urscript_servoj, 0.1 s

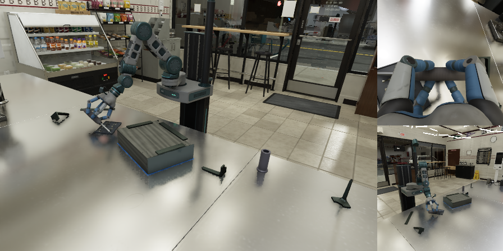R joints -31 47 37 129 -3 -34 105, 674 -39 822, 73 -17 -66, -42 -88 -24, 42, tips 0 -31 155, 31 0 155, 0 30 155, -31 0 155. Torso joints 563. Base. Camera 1299 1162 1358, -70 -58 -41, -65 75 5
servoj([-0.5407, 0.8285, 0.6443, 2.2458, -0.0535, -0.5971, 1.8272])
rq_move(188)
set_thumb([0.000, -0.031, 0.155])
set_index([0.031, 0.000, 0.155])
set_middle([0.000, 0.030, 0.155])
set_ring([-0.031, 0.000, 0.155])
set_torso([0.563])
set_base([0.000, 0.000, 0.0000])

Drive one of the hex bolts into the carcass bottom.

servoj([-0.4796, 0.8247, 0.6896, 2.3066, -0.1955, -0.7705, 1.6925])
rq_move(211)
set_thumb([0.000, -0.012, 0.147])
set_index([-0.002, -0.001, 0.137])
set_middle([0.003, -0.002, 0.137])
set_ring([0.000, -0.001, 0.138])
set_base([0.000, 0.000, 0.0002])
